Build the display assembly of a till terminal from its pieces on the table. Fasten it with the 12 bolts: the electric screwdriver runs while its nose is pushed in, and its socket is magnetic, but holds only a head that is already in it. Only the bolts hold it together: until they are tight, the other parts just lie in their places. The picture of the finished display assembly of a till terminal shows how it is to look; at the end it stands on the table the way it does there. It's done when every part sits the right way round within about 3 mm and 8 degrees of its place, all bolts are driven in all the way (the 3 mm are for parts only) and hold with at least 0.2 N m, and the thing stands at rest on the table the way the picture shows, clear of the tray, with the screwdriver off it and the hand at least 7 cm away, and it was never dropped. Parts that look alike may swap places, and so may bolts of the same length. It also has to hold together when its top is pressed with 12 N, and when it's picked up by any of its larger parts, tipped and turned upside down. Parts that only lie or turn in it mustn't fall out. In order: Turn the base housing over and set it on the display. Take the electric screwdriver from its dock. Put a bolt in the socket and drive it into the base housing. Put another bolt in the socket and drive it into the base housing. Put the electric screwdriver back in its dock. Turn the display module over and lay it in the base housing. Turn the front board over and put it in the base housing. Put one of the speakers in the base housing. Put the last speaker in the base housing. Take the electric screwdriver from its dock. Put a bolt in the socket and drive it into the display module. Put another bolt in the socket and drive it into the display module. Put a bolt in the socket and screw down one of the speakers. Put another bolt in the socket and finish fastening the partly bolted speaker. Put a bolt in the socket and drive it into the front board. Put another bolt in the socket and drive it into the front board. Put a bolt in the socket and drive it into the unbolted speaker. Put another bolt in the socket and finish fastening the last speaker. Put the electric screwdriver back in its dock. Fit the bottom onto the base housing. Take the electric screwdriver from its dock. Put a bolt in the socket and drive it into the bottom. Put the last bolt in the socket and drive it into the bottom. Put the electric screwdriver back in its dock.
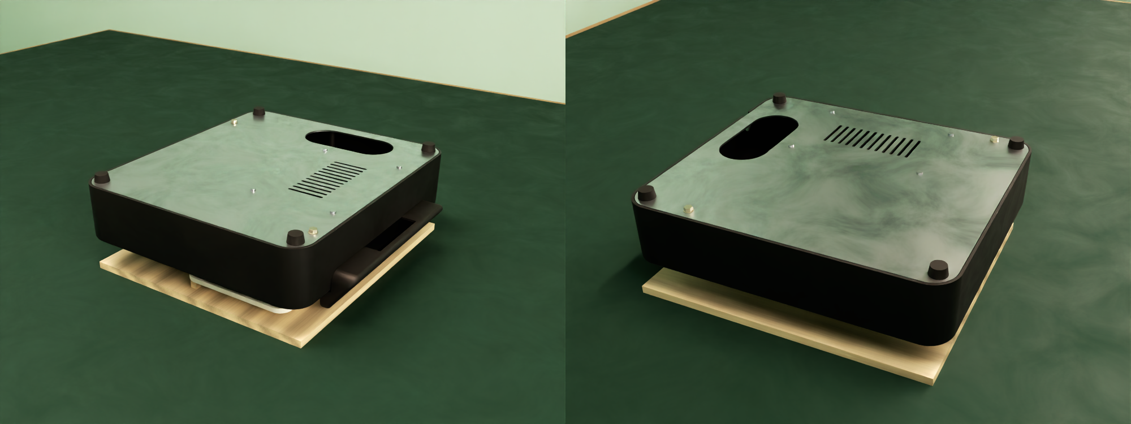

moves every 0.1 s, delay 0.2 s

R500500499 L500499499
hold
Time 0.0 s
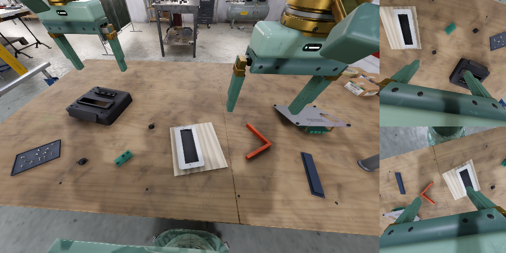C551 R536544295500600500400500508110e604501276 L442543334500600500400500508110e392508286 E504551

hold
R500499500
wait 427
R499500498
R498500497499500501500
R496500496498500503500e501500499
R494501494496500504500
R492501491495501505500e502501499
R489500489494501507500e502500498
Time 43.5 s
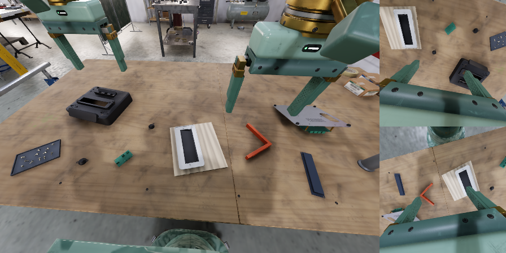C551 R535544295498600499400498508110e604501276 L442543334500600500400500508110e393508286 E504551

R487499487492502509500e503501498
R485499485491503510500e503502499
R482498483490504511500e503502499
R480495482488504513500e503502499
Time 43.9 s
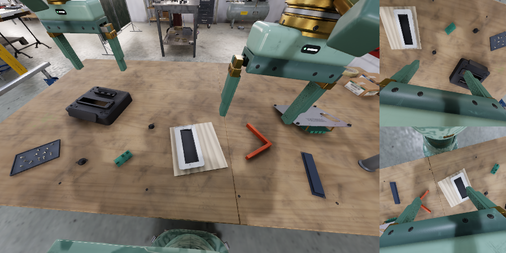C551 R530544290489599490401490510110e605501275 L442542334500600500400500508110e393508285 E504551

R477492481486506514500e504503498
R475488480484508515500e504503498
R473484480482510516500e505504498
R472478482480512517500e506503498
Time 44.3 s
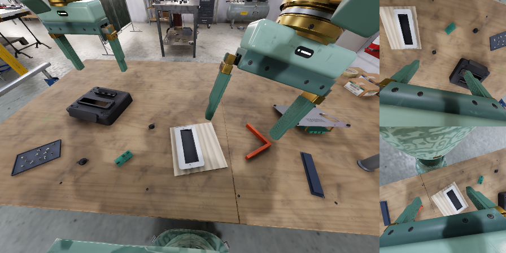C551 R521543283470592475405475519110e606502275 L442542334500600500400500508110e392508286 E504551

R471473484478514518500e506504498
R471468488476516518500e506505497
R471465495473519518500e507506498 L500501500
R473460503471521518500e507505497
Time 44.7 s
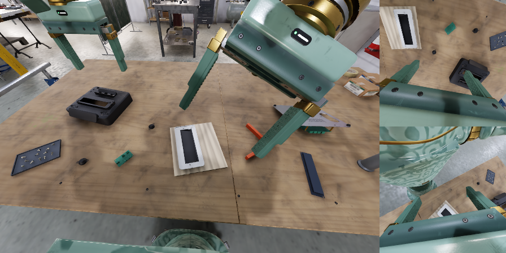C551 R510534276445572459418462544110e608503274 L442543334500600500400500508110e393508286 E504551

R475457510469523517500e507504497
R479458519466524515500e507507497
R483460530464526514500e507506497
R488465540462527513500e507507497
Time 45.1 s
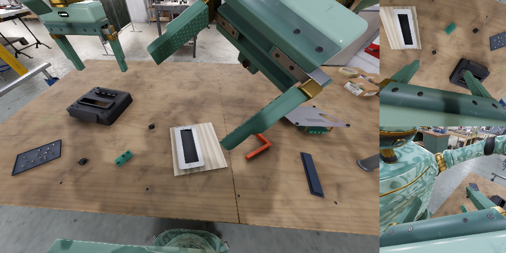C551 R498519277418537457446471579110e610505274 L442543334500600500400500508110e393509286 E504551

R494469546460528512500
R500480553458529510500e507507497
R507491559456529508500
R514504561455529506500e507505495
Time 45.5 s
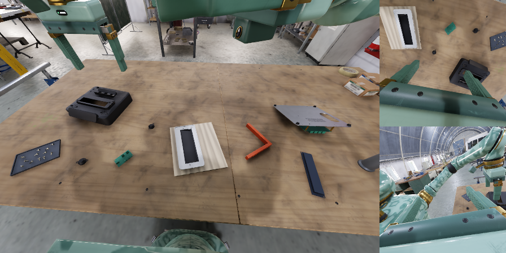C551 R492503292402503482482515597110e612506272 L442542334500600500400500508110e393508286 E504551

R522516564455531504500
R532526568456534502500
R547532569458537500500e508500491
R561535565461540498500
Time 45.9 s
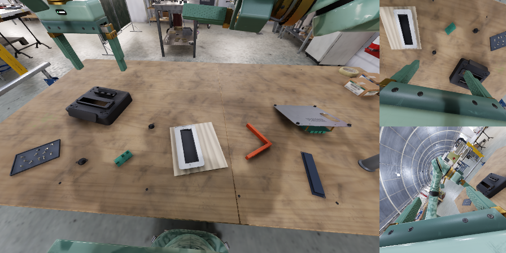C551 R497503317403497526516572568110e615507269 L442542334500600500400500508110e392508285 E504551

R572538555464540497500
R579538543466539497500e508496486
R580537527467536497500
R578536511468534497500
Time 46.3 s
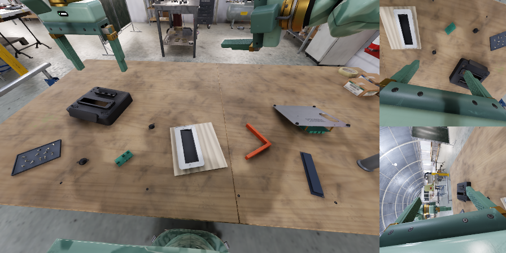C551 R521519345431525567536593502110e618507265 L442543334500600500400500508110e393508286 E504551

R575533498469532497500
R569530488470529497500e505496488
R562526479471526497500
R555522473473523498500
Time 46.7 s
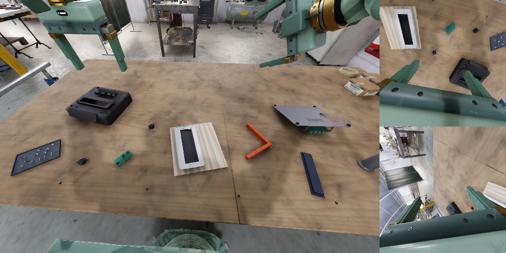C551 R554534351468561572525579444110e621505259 L442543334500600500400500508110e392508286 E504551

R548516468475520498500
R543512466477518498500e504499491
R537509466478515499500
R532507468480512499500
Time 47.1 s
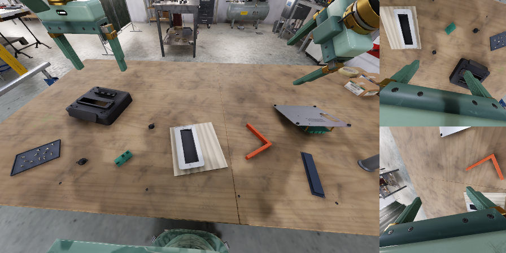C551 R577544340490586550502550414110e624504253 L442542334500600500400500508110e392508286 E504551

R527503469482510499500
R523501471484509499500e502500494
R519500474486507499500
R517499478488505499500
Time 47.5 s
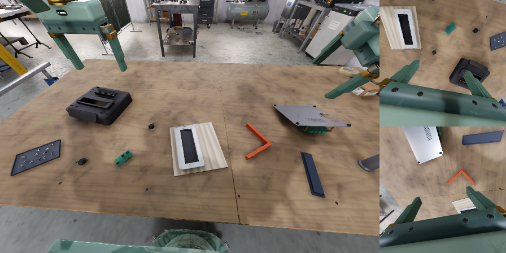C551 R591547327497597525486524404110e625504249 L442543334500600500400500508110e392508286 E504551

R514498481490504500500
R512497484492503500500e502501497
R509498488494502500500
R506499491496501499500
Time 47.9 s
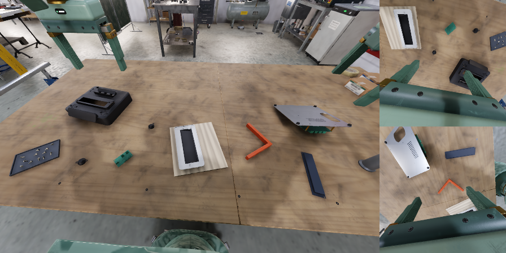C551 R598546317499600508477507403110e626503247 L442542334500600500400500508110e393508285 E504551

R504499494497501499500
R502499496
hold
hold
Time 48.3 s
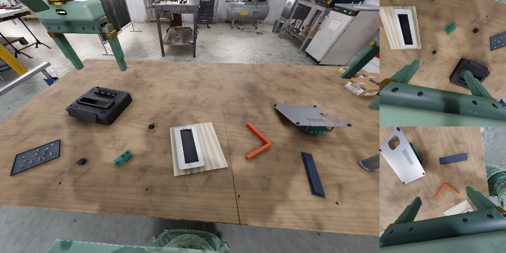C551 R601546313499600501475501403110e627504246 L442542334500600500400500508110e393508286 E504551

R500499500
hold
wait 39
L500500499500500500483
L497502500500497500500
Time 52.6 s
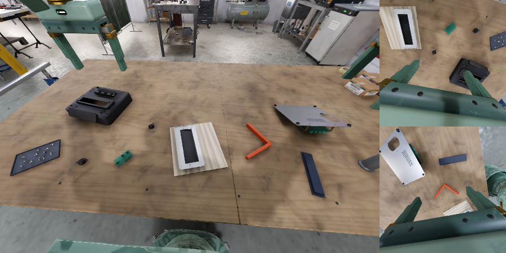C551 R601546313500600500475500403110e627504246 L442542334500600500400500508110e393508286 E504551

L492506502500493500483
L483513505500486500500
L474520508500477500500
L466525509500470500500
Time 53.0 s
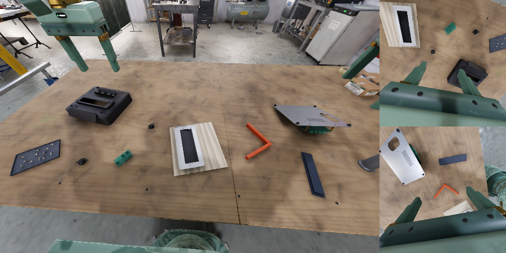C551 R601546313500600500475500403110e627504246 L440544335500600500400500500077e392509285 E504551

L462528510501467500500
L459531511501465500500
L458532510500465500500
L458533510500465500500
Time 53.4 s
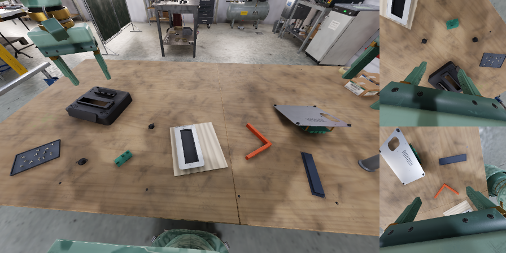C551 R601546313500600500475500403110e627504246 L426556339500600500410500457077e385514282 E504551

L458534511501464500500
L458534511501464500500
L459533511501465501500
L462531512500467501500
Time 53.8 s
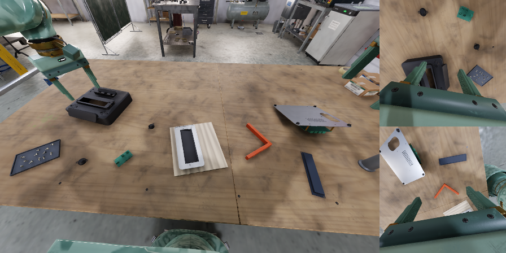C551 R601546313500600500475500403110e627504246 L408570344500600500444500417077e380521278 E504551

L466527512501470500500
L475520510501477500500
L483512505501485500500
L492505502501493500500
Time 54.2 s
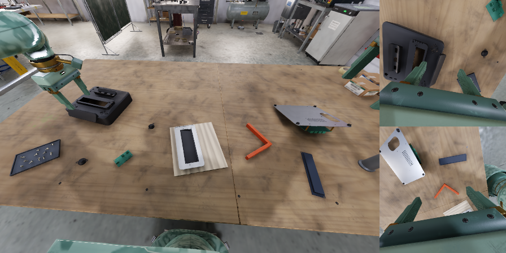C551 R601546313500600500475500403110e627504246 L392583349500600500488500401077e378526277 E504551

hold
L500499500500500501500
hold
L500499500500500500500
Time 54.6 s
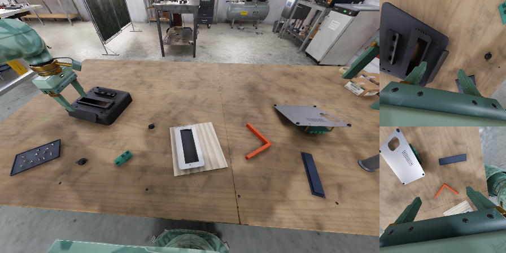C551 R601546313500600500475500403110e627504246 L389585350500600500497500400077e378528278 E504551

hold
hold
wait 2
B499503497
B498511490
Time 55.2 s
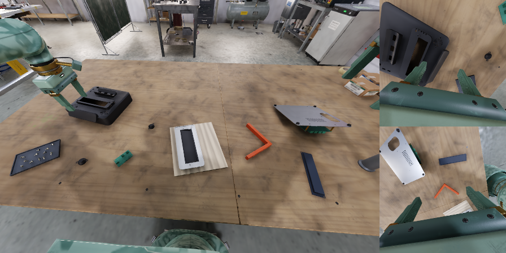C551 R601546313500600500475500403110e627504246 L389585350500600500497500400077e378527278 E504551

B496522479
R498498499500500500500 B493533469
B492542462
B491547457
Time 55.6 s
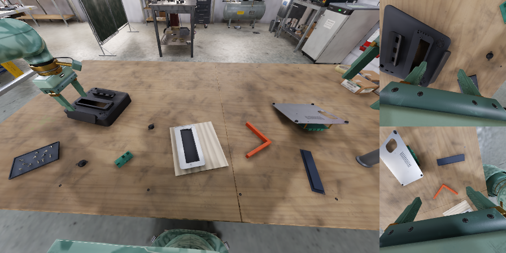C551 R601546313499600500475500403110e626504246 L389585350500600500497500400077e378527278 E504551

R499500500 B491549454
B491548455
B492543460
B493535468
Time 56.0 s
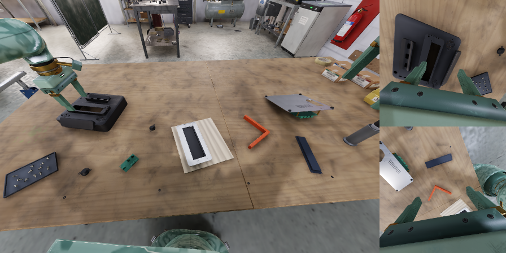C551 R601546313499600500475500403110e627504246 L389585350500600500497500400077e378528278 E504551

B495525477
B497513488
hold
hold
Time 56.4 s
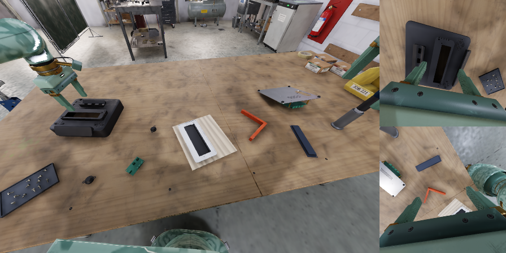C551 R601546313500600500475500403110e627504246 L389585350500600500497500400077e379528278 E504551

hold
hold
hold
hold
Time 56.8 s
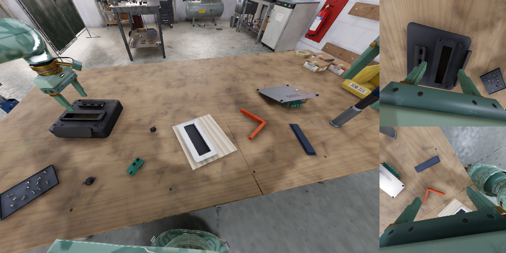C551 R601546313499600500475500403110e627504246 L389585350500600500497500400077e378527278 E504551

hold
hold
hold
hold
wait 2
